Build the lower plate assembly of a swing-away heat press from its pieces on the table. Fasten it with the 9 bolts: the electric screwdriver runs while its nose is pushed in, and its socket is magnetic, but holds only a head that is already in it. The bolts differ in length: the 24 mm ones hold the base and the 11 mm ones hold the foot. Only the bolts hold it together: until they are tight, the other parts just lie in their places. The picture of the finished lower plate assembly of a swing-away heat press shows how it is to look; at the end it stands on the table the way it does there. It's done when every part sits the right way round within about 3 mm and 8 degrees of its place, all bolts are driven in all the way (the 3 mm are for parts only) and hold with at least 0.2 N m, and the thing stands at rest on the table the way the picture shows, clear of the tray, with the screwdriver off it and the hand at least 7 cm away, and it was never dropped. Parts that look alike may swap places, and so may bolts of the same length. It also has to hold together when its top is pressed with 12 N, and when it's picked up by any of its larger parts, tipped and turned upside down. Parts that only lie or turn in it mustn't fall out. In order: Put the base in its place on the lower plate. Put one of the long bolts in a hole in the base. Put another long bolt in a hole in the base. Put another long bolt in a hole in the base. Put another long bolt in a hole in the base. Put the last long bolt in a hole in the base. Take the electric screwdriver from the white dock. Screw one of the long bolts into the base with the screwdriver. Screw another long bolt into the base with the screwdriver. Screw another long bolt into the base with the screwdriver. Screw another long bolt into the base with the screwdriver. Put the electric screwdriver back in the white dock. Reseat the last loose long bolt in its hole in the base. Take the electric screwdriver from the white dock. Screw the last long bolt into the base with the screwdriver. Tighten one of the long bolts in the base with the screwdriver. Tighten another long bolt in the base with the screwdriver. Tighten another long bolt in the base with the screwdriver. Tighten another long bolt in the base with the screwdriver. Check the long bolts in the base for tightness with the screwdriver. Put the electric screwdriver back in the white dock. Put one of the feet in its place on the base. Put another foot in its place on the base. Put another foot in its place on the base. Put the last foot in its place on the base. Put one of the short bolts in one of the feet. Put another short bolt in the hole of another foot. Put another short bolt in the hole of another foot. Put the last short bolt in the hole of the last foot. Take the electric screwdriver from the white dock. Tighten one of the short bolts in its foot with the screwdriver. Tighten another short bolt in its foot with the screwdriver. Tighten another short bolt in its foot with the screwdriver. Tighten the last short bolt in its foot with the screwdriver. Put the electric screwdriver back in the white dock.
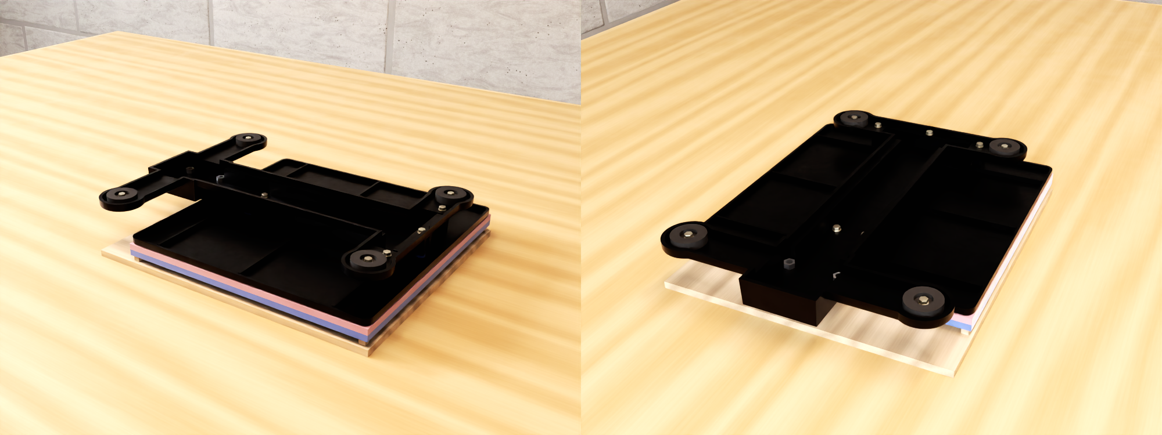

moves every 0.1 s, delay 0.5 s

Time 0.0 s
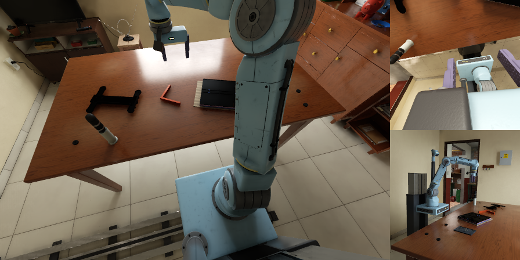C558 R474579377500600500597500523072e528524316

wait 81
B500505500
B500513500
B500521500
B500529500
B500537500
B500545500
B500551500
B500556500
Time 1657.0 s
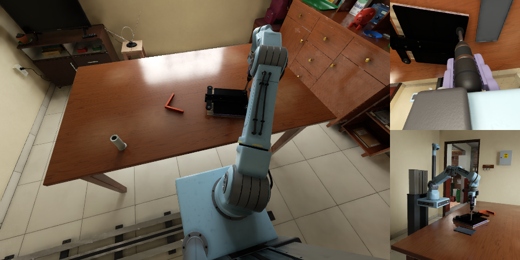C557 R581639438499600499597501524033e560572362

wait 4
R501503501
hold
hold
R500504501
hold
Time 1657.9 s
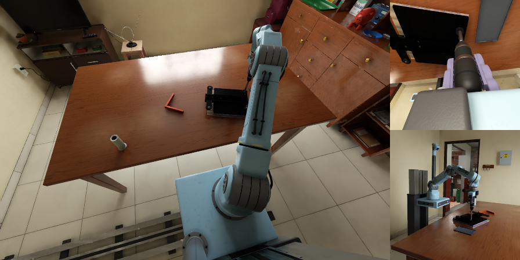C557 R581639438499600499597501524033e560572361

R500503501
hold
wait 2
R501504501
hold
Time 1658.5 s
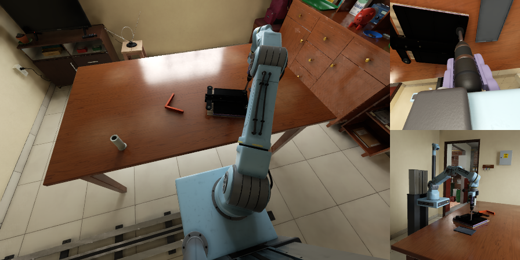C557 R581639438499600499597501523033e560572362

hold
R500503501
hold
hold
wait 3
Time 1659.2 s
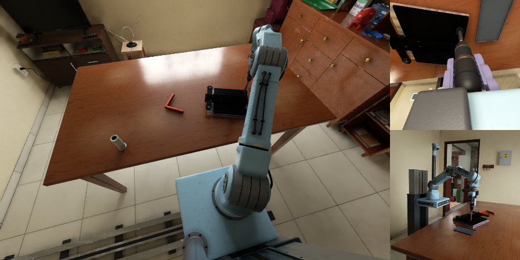C557 R581639438499600498597502523033e560572362

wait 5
R501504501
hold
hold
hold
hold
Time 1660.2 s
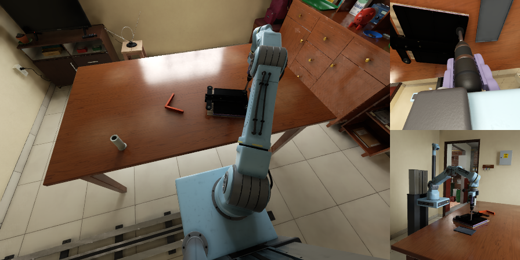C557 R581639438499600498597502523033e560572362

hold
hold
hold
hold
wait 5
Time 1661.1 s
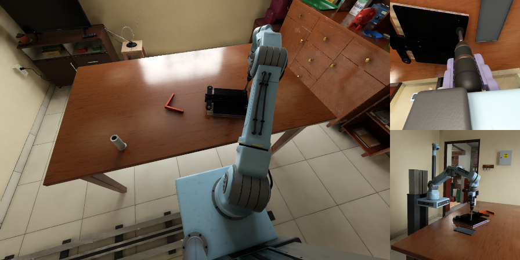C557 R581639438499600498597502523033e560573362

hold
hold
hold
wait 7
R501503502
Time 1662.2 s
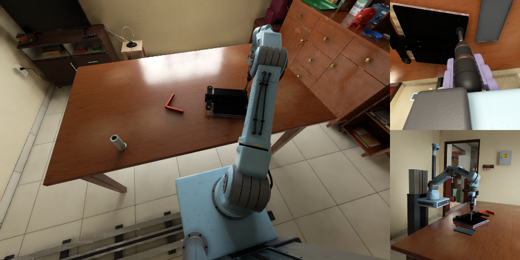C557 R581639438499600498597502523033e560573362

hold
hold
hold
hold
R501504502
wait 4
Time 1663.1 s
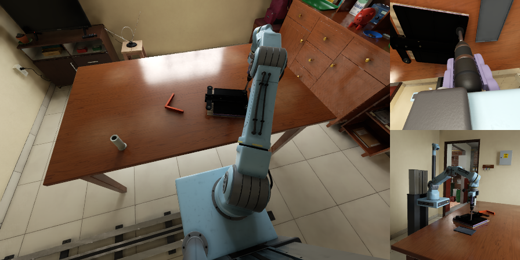C557 R581638438498600498597502523033e560573362

hold
hold
R501503501
hold
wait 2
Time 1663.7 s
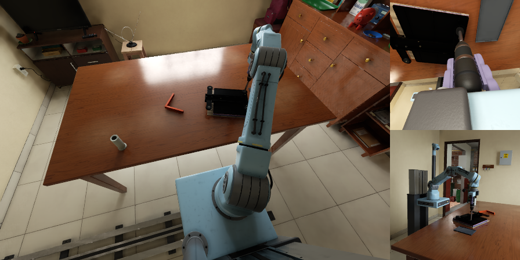C557 R581639438498600498597502523033e560573362

hold
hold
hold
hold
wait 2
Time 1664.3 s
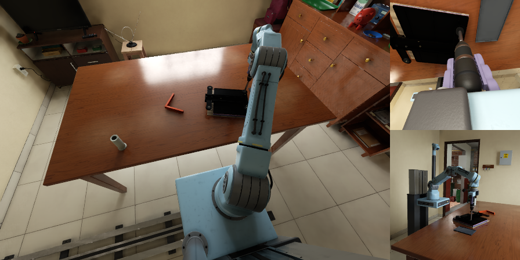C557 R581638438498600498597502523033e560573362

hold
hold
R501504502
hold
R501503502
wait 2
R501504502
hold
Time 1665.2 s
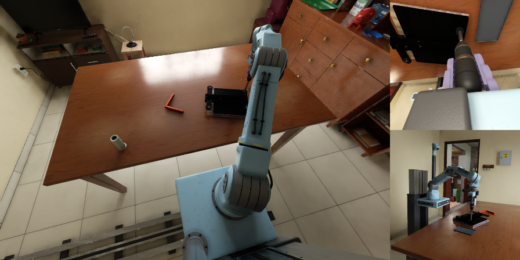C557 R581639438498600498597502523033e560573362

R501503502
hold
hold
hold
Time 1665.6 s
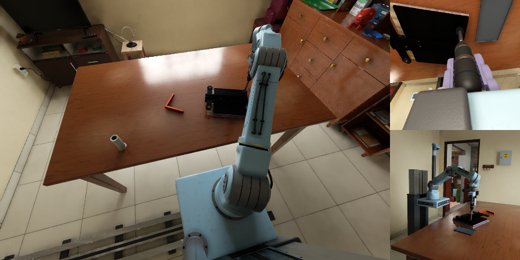C557 R581639439498600498597502523033e560573362

R500504500
hold
hold
hold
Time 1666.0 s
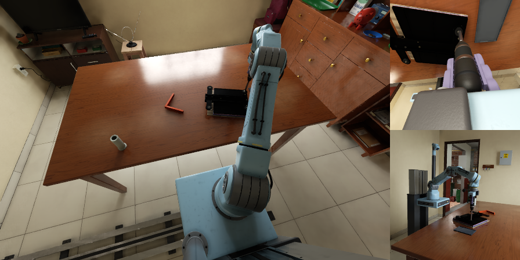C557 R582638439499600499597501524033e560573362

hold
hold
hold
hold
hold
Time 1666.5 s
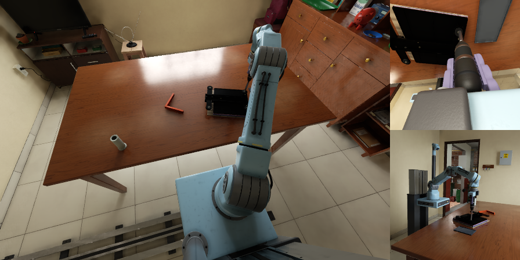C557 R582639439499600499597501524033e560573362

hold
R500502500
R500498500
R500495500
R500493501
R500491500
R500493500
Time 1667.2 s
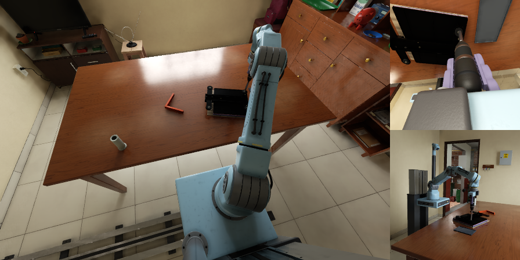C557 R582639439499600499597501524033e560573362

hold
hold
hold
hold
